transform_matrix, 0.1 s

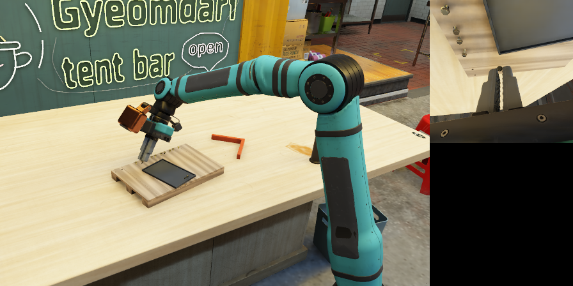R 723 275 77, -18 54 -82, -95 -31 0, 6. Base. Camera -257 784 725, 68 -56 -47, -60 -80 7
matrix: 0.253 -0.951 -0.178 0.723 -0.782 -0.310 0.541 0.275 -0.570 0.002 -0.822 0.077; gripper: 0.006
base: 0.000 0.000 0.000

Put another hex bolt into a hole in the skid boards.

matrix: 0.235 -0.970 -0.058 0.734 -0.942 -0.242 0.234 0.303 -0.241 0.000 -0.970 0.082; gripper: 0.000
